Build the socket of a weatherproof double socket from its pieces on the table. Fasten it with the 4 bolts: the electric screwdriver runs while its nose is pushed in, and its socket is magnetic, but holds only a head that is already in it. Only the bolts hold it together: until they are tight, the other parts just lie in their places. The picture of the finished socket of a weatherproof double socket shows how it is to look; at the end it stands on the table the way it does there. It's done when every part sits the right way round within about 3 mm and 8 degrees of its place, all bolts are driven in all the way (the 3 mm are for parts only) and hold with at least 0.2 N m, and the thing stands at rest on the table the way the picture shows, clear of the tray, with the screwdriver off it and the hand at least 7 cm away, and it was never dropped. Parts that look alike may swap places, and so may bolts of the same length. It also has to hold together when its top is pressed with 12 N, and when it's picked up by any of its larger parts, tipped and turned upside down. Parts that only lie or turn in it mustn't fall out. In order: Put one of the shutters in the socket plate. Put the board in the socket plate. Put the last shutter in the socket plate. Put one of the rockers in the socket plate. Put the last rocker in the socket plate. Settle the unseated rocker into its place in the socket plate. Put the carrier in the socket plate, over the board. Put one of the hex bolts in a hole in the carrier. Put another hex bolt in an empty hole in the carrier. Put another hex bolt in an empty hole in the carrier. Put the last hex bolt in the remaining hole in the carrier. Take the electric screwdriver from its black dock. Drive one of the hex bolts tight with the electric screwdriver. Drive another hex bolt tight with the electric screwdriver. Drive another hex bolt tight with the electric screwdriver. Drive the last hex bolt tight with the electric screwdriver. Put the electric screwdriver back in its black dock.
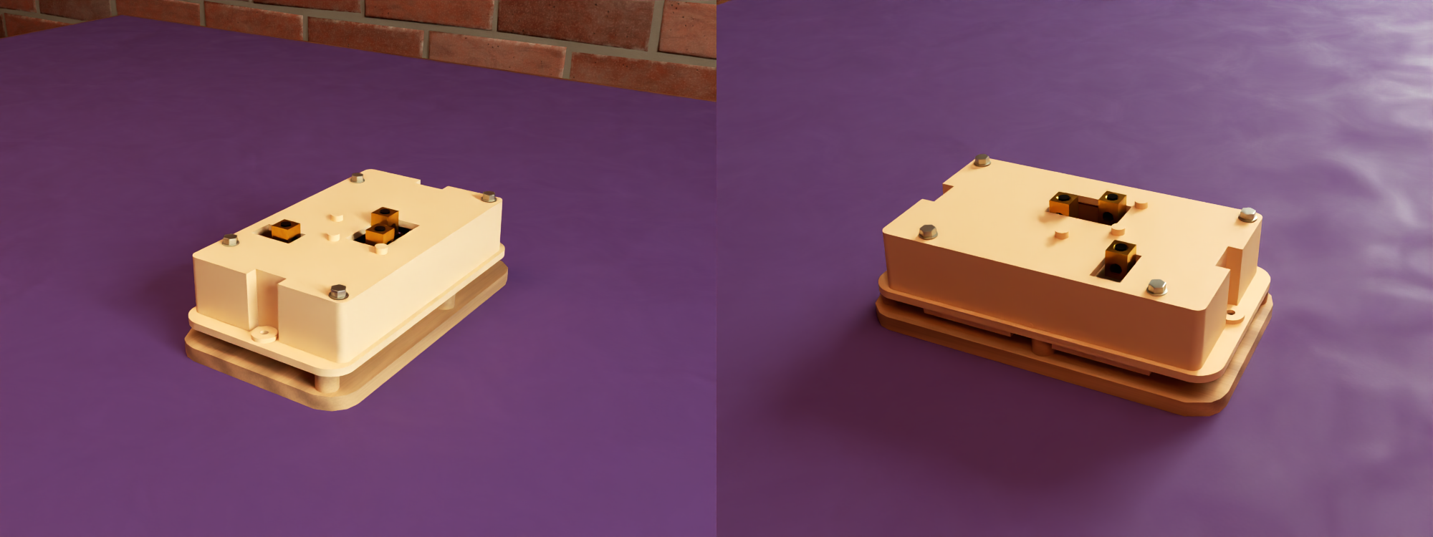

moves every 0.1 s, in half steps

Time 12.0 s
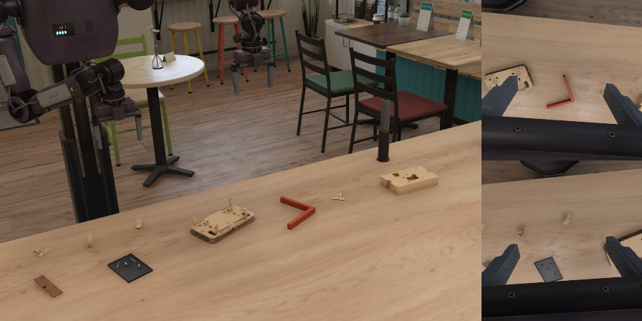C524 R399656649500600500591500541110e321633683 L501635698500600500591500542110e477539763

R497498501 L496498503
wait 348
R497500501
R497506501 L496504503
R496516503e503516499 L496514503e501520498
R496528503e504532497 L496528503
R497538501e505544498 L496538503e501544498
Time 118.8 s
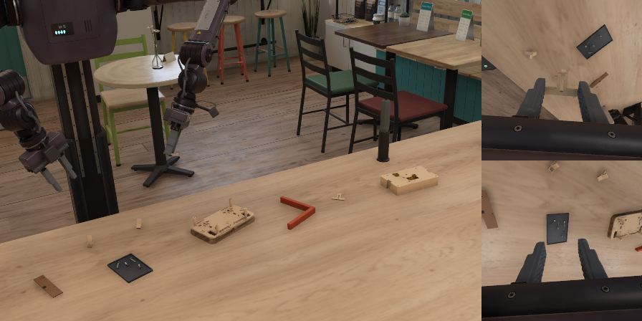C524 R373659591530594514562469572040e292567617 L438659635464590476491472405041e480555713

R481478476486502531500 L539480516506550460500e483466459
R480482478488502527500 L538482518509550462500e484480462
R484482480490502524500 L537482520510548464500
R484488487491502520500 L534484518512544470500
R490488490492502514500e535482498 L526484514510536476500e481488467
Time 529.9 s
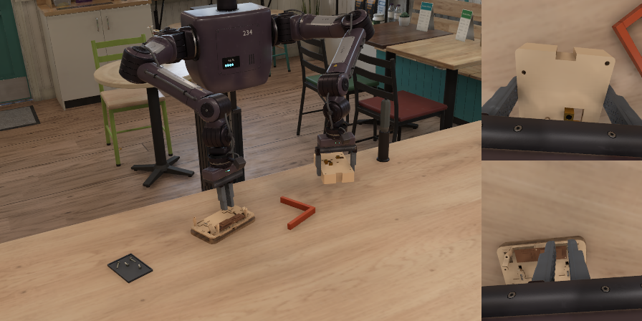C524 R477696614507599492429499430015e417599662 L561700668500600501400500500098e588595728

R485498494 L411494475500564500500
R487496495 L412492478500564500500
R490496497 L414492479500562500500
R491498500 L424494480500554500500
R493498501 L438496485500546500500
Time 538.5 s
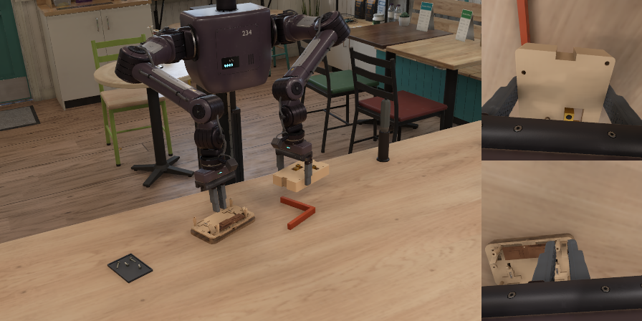C524 R471695611506599492429499430015e413599661 L529698659500600500429500571098e564592713

B500470500
B500462500
B500455500
B500450500
B500446501
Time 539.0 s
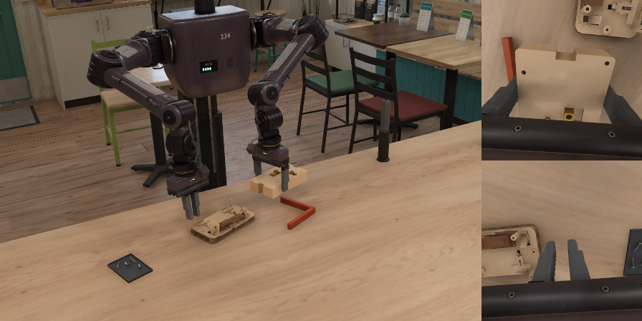C524 R451696602507599492429499430015e393599653 L508698649501600500429500571098e544592704

B500444501
B500444500
B500445500
B500447500
B500452500
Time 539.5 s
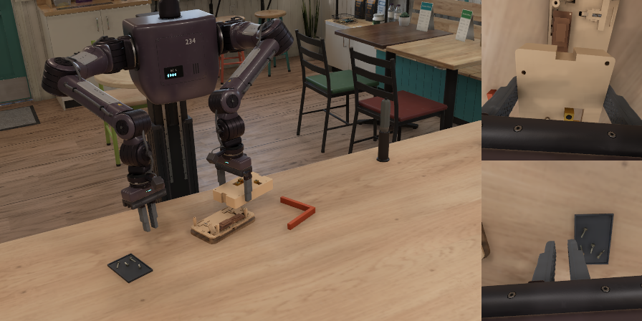C524 R423696589507599492429499430015e365599640 L480698637501600500429500571098e517592692

B500459500
B500466500
B500474500
B500484501
L503498504 B500493501
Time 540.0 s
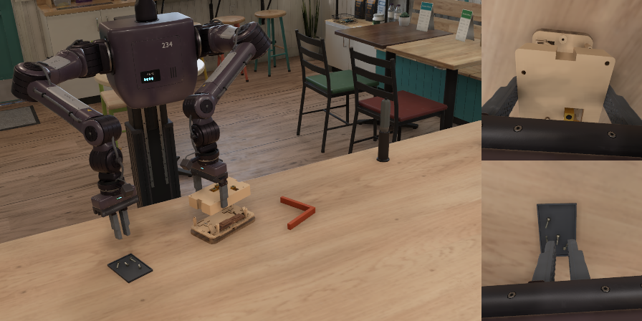C524 R407696582507599492429500430015e350599633 L464698630501600500429500570098e502592685

hold
hold
hold
hold
hold
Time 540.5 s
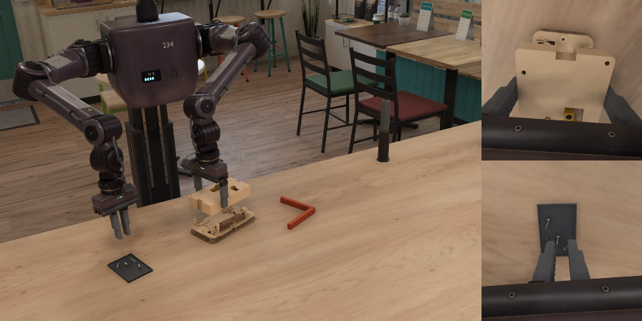C524 R408695582507599492429499430015e350599633 L465698630501600500429500570098e501592685

hold
hold
hold
hold
hold
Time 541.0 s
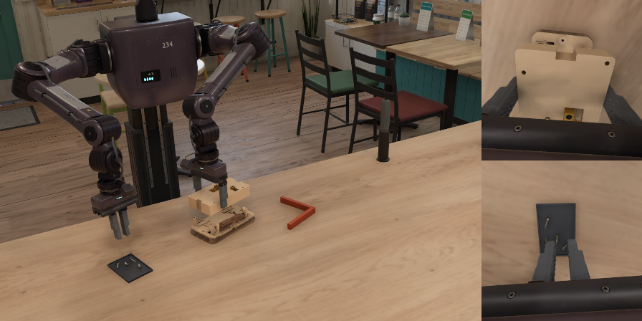C524 R407696582507599492429499430015e349599632 L465698630501600500429500570098e501592684

hold
hold
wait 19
L503504504
L505518503
L506528501
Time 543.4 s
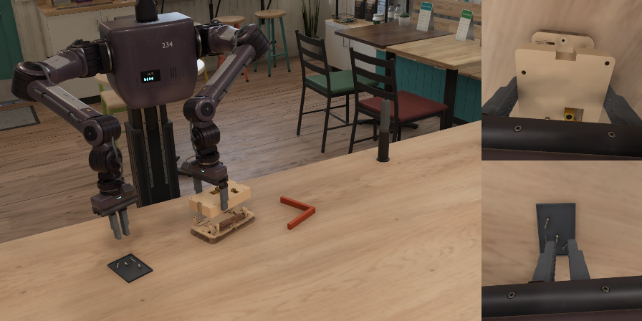C524 R407696582507599492429499430015e349599632 L465701630501600500429500570098e501594684

L508528502
L505522503500502500500
hold
hold
hold
L503498504
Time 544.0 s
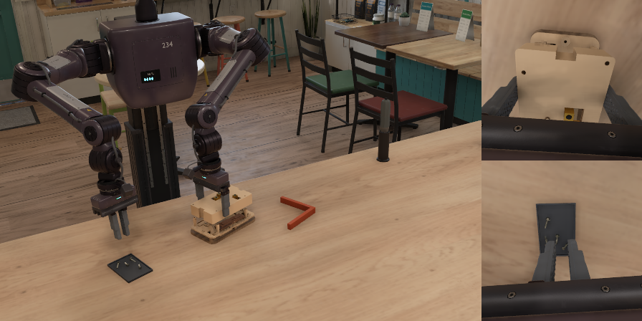C524 R407696582507599492429499430015e349599632 L466705629501600500430500571098e500597684

hold
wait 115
L500500504
L499504506
L499508506500498500500
L501510503
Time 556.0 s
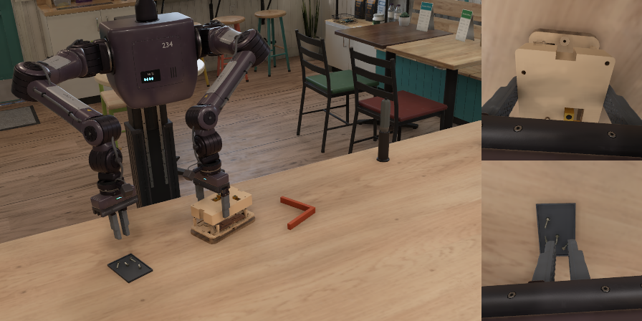C524 R407696582507599492429499430015e349599632 L466707630500600500429500571098e500598684

L502506501
L501500503
hold
hold
hold
hold
hold
hold
hold
hold
hold
hold
hold
hold
hold
hold
hold
hold
hold
L501496503
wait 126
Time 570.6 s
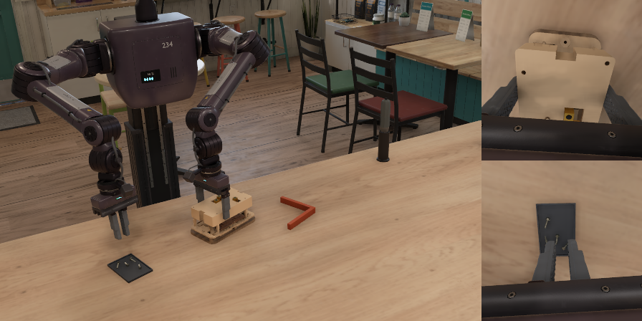C524 R407696582507599492429499430015e349599632 L466708630500600500429500570098e500598683

L501498503500502500500
L501500503
L501502503
L501502503
L501504503
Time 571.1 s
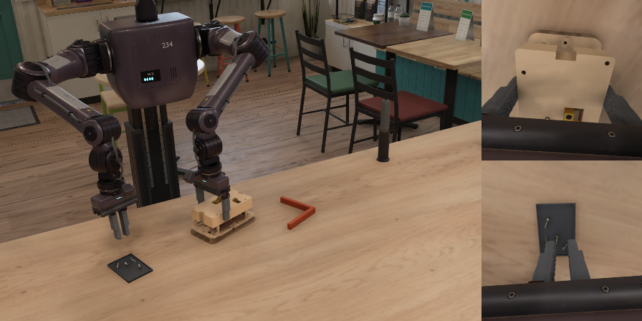C524 R407696582507599492429499430015e349599632 L466709630500600500430500571098e500599683

L500504504
L500502504
L498500504
hold
L501498503
L502498501
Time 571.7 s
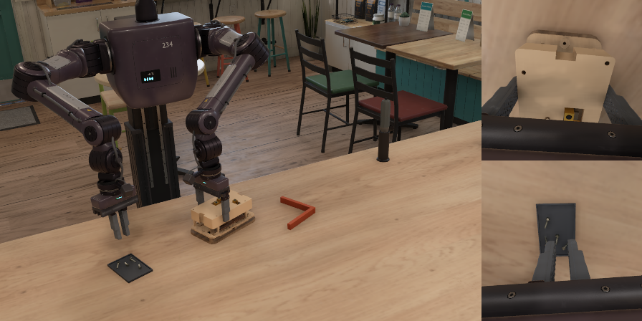C524 R407696582507599492429499430015e349599632 L466710630500600500430500571098e500599683

hold
hold
L503498504
L502498505
hold
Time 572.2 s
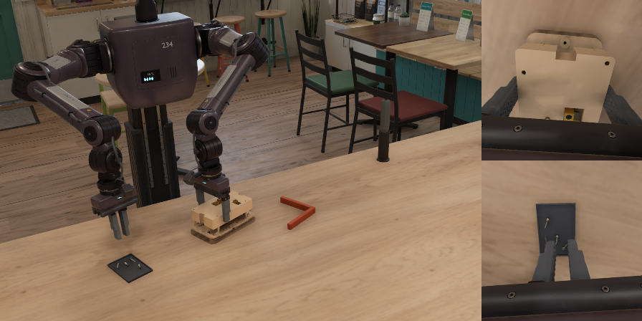C524 R407696582507599492429499430015e349599632 L466710630500600500430500571098e500600683

hold
L499498502
hold
hold
L502496501
hold
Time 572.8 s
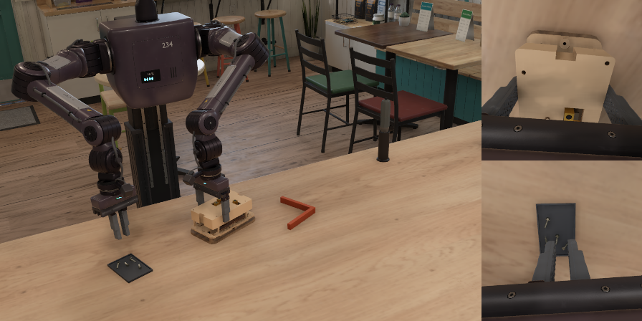C524 R407696582507599492429499430015e349599632 L466710630500600500430500571098e499600683

L503498504
hold
hold
L500498504
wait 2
L499500502
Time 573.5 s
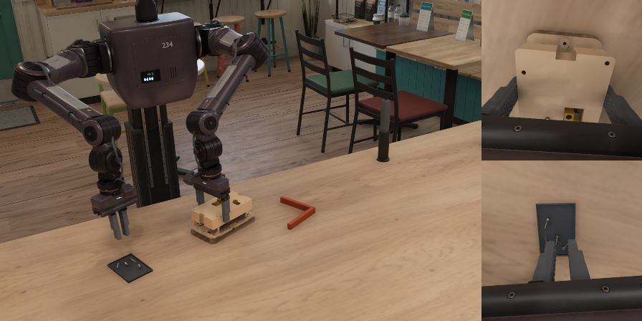C524 R407696582507599492429499430015e349599632 L466710630500600500430500571098e500600683

hold
L502498501
hold
hold
hold
L502498505
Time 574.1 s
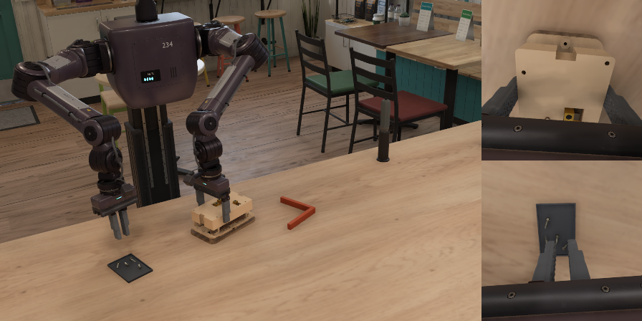C524 R407696582507599492429499430015e349599632 L466711630500600500430500571098e499600683

hold
L500500504
L501502503
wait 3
L501498503
hold
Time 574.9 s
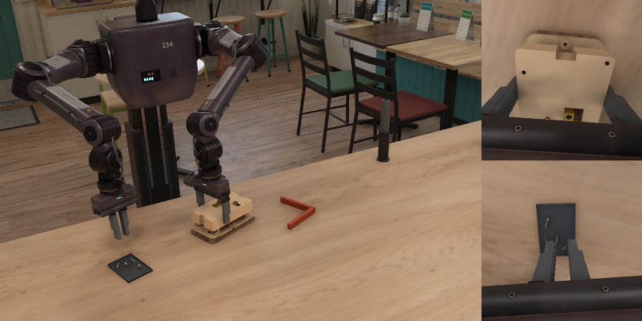C524 R407696582507599492429499430015e349599632 L466711630500600500430500571098e499600683

L503498504
L502498505
hold
L500498504
hold
L501498503
hold
hold
L501498503
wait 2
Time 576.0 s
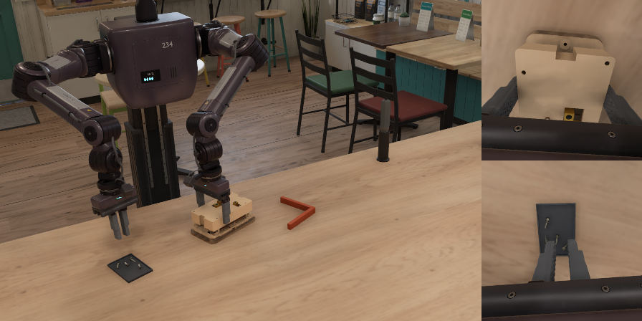C524 R407696582507599492429499430015e349599632 L466712630500600500430500571098e499601683

L503498504
hold
L500498504
hold
L501498503
hold
L501498503
hold
L501498503
hold
L502498505
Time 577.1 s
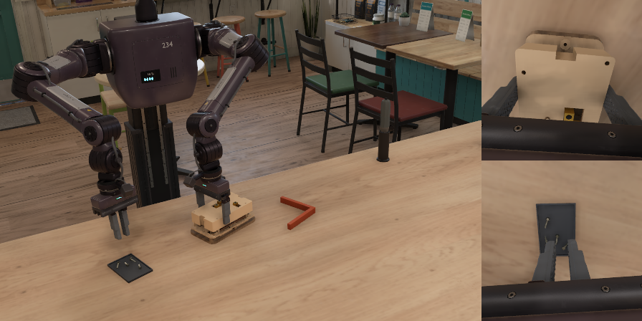C524 R407696582507599492429499430015e349599632 L466712630500600500430500571098e499601683

hold
L500498504
L501500503
L501502503
L501504503
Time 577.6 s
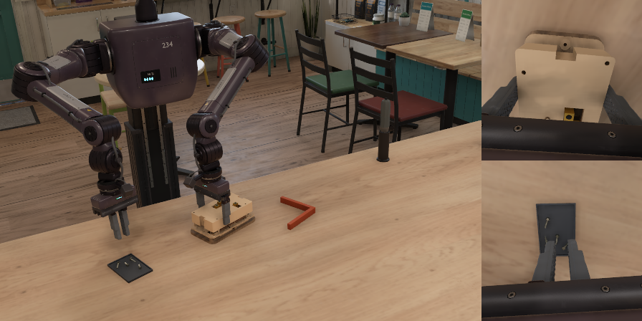C524 R407696582507599492429499430015e349599632 L466713630500600500430500571098e499601683

L501506503
L501506503
L501506503
L501504503
L501502503
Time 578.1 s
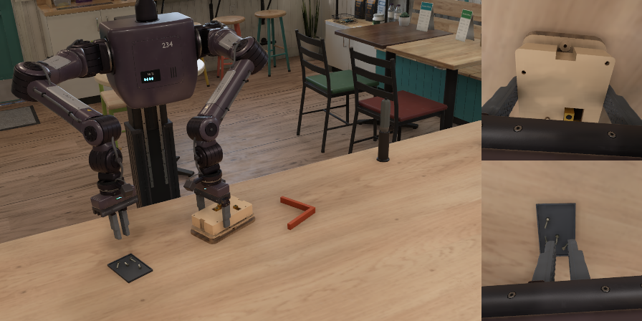C524 R407696582507599492429499430015e349599632 L466715630500600500430500571098e499603683

L501502503
L501502503
L501502503
L501502503
L501502503
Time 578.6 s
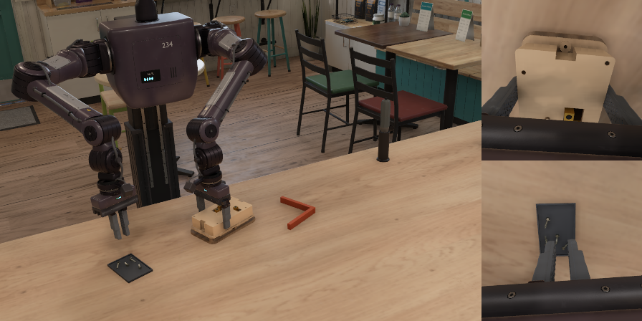C524 R407696582507599492429499430015e349599632 L466716630501600501430500571098e498604682

hold
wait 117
L501502503499500502514
L501502503499500502511
hold
L503502504
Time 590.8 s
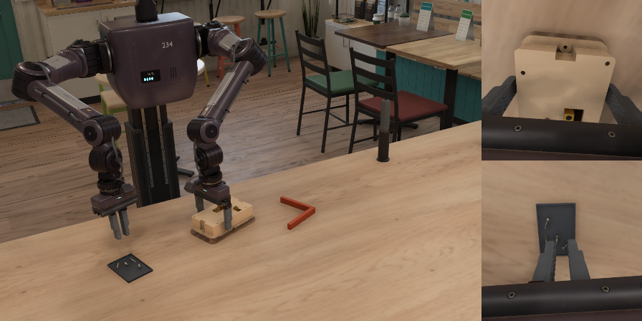C524 R407696582507599492429499430015e350599632 L466716630500600501430500571110e498604682

L501496503
L500484504
L501470503
L501458503
L501452503
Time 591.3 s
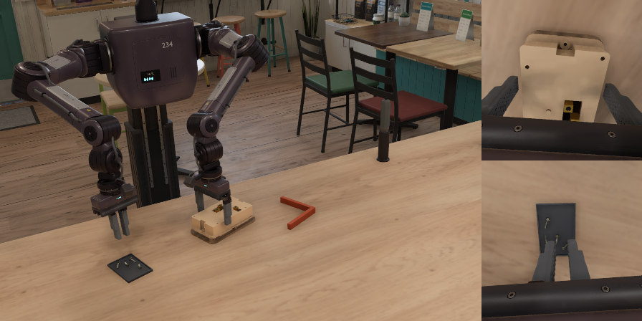C524 R407696582507599492429499430015e349599632 L466711630500600500430500571109e500600683

L501462503
L501474503
L501486503
hold
hold
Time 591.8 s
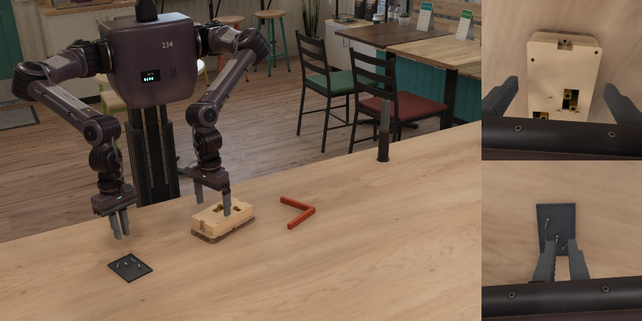C524 R407696582507599492429499430015e349599632 L466705630500600500430500571109e501596684

hold
hold
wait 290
L501508503
L503520504501502498500
L502528505
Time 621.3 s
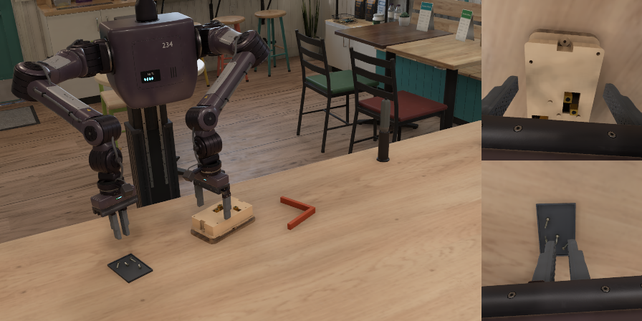C524 R407696582507599492429499430015e349599632 L466708630501600501430500572109e500598683

L501526503
L501524503
L501522503
L501522503
L501520503
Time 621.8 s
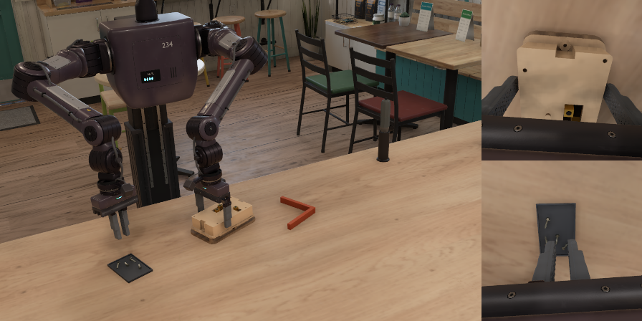C524 R407696582507599492429499430015e349599632 L466715630501600501430500572109e498603682

L501512503
hold
hold
L500498504500500500477
hold
L501498503
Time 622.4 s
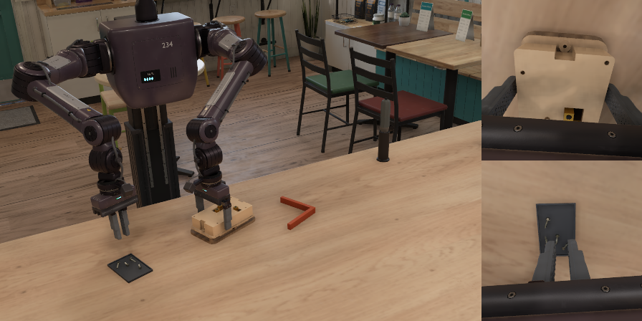C524 R407696582507599492429499430015e349599632 L466716630501600501430500572107e498604682

hold
hold
hold
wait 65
L501498503499498502500
hold
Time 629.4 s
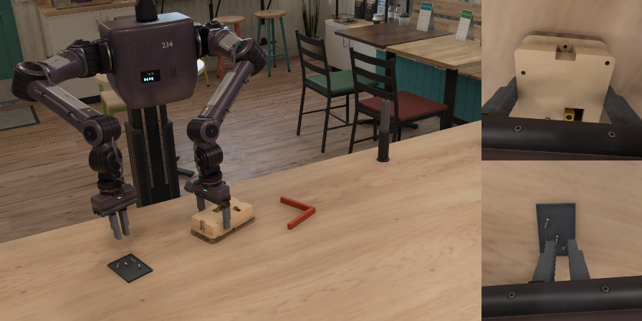C524 R407696582507599492429499430015e349599632 L466716630500600501430500571098e498604682

L501496503
L501494503500500500500
L501492503
L501492503
L501492503
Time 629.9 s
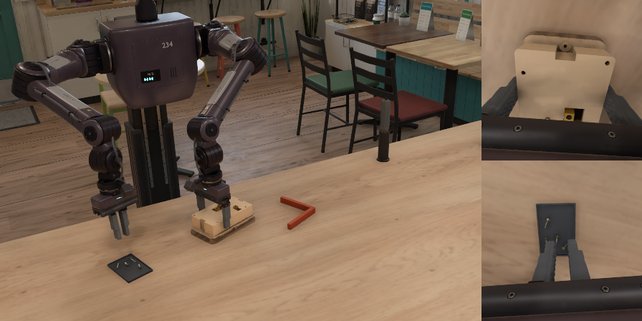C524 R407696582507599492429499430015e349599632 L466715630500600501430500571098e499603683

L500492504
L500492504
L501492503
hold
hold
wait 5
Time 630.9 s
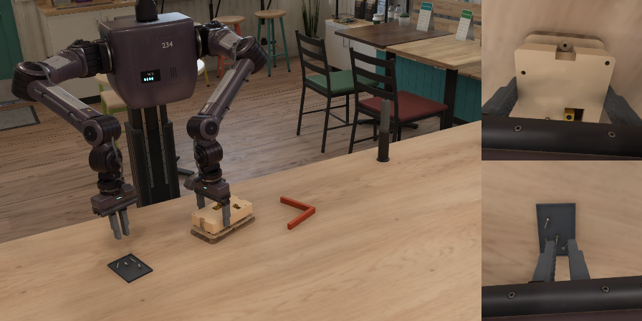C524 R407696582507599492429499430015e349599632 L466714630500600501430500571098e499602683

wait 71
L500496504
L502492505
L503490504
L501492503
L501492503
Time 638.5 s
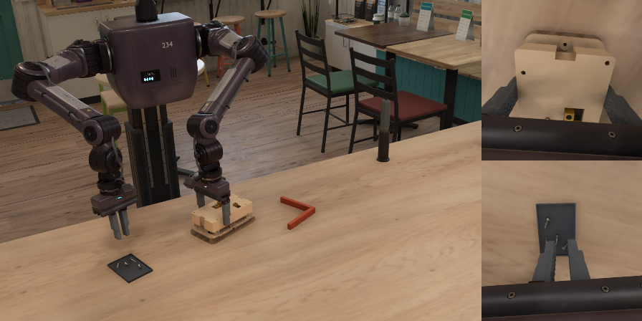C524 R407696582507599492429499430015e349599632 L466713630500600501430500571098e499602683

L501492503
L501494503
hold
L501496503
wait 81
L501498503499500497500
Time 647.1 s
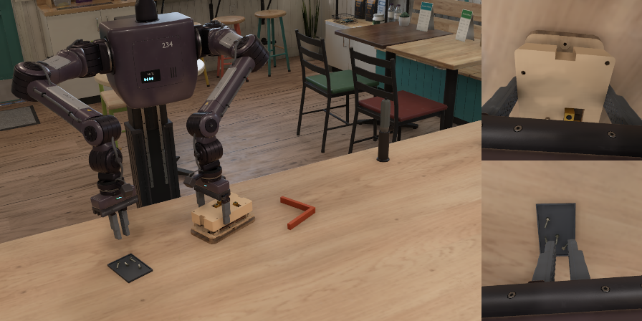C524 R407696582507599492429499430015e349599632 L466712630500600501430500571098e499601683

hold
hold
L502496505
L502494505
L501492503
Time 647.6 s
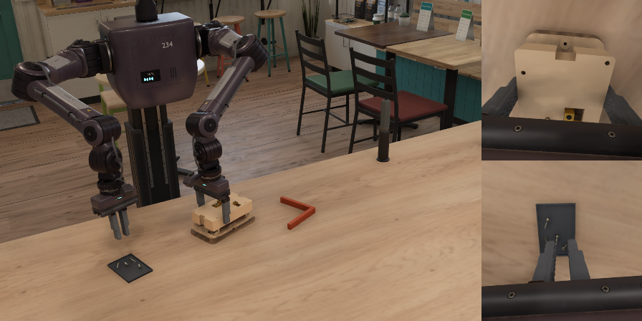C524 R407696582507599492429499430015e349599632 L466712630501600500430501571098e499601683

L501490503
L501490503
L501492503
L501492503
hold
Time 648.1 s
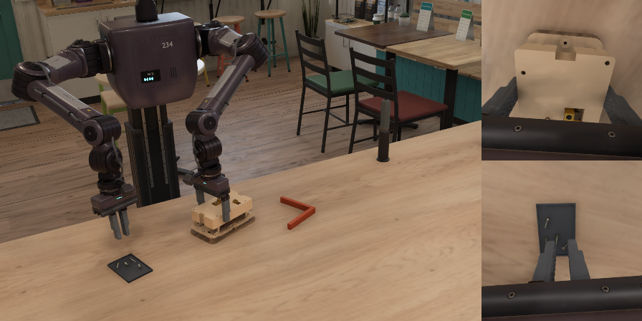C524 R407696582507599492429499430015e349599632 L466710630501600500430501571098e499600683

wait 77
L500496504
L500494504
L501492503
L503492504
L503492504
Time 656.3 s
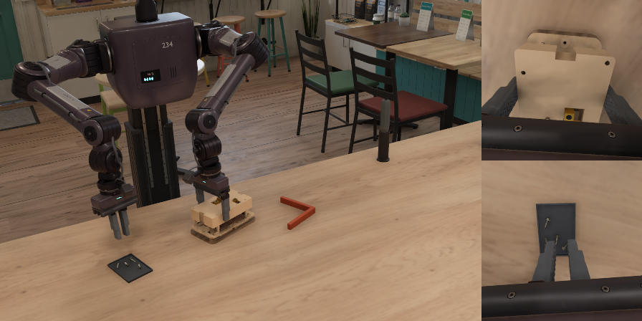C524 R407696582507599492429499430015e349599632 L466709630501600500430501571098e500599683

L501492503
L501492503
L501492503
hold
hold
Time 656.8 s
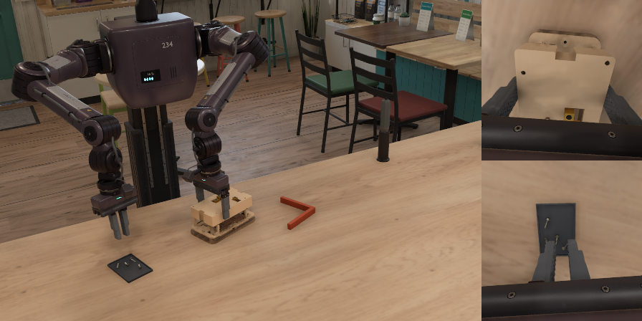C524 R407696582507599492429499430015e349599632 L466708630501600500430501571098e500598683

hold
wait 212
R503498504500500500515 L501494503
R512498511 L501482503
R524498522 L504470505
R545498535 L525462513
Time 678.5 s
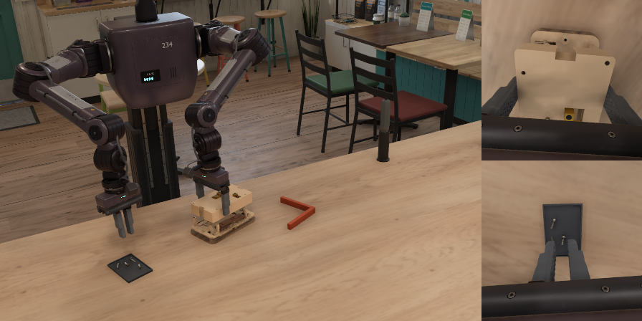C524 R411696584507599492429500430015e350599632 L467704630501600500430501571098e501596684

R563498547 L549462524
R575496556 L569474532502500501500
R580496558 L581488539
R578498558 L583494540
R578500558 L582496542
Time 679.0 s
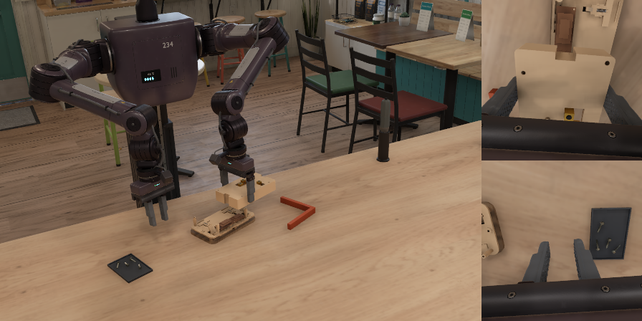C524 R432695599507599492429499430030e361601631 L487699639501600501430500571098e515591694

R576498557 L582494542e554502547
R576498557 L585492541
R578496558 L585492541
R578498558 L583492540e542504552
R576498557e576502511 L581492539e542514554
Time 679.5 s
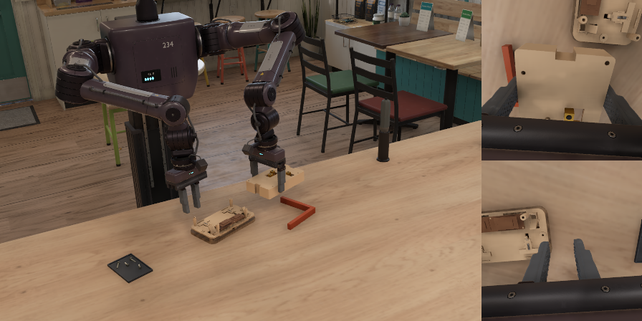C524 R454695615507599492429499430030e378603631 L510698650501600501430500571098e530590709

R575500558 L580494541
R575498556 L579494540e530514550
R569498553 L572494536
R558498544 L561494530
R545498535 L550494522
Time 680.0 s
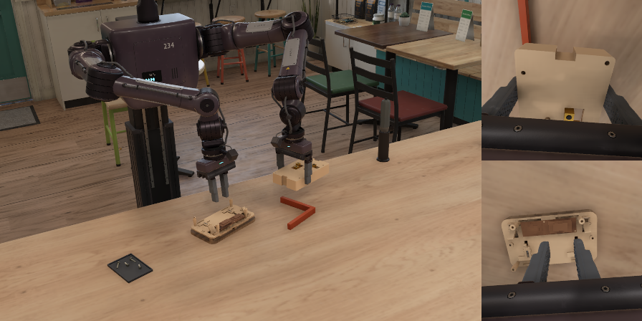C524 R473695628506600492429499430030e397604636 L531697659501600501430500571098e538593723

R532498526 L533494515
R520498518 L519494510
R507498508 L508496506
hold
R497498501
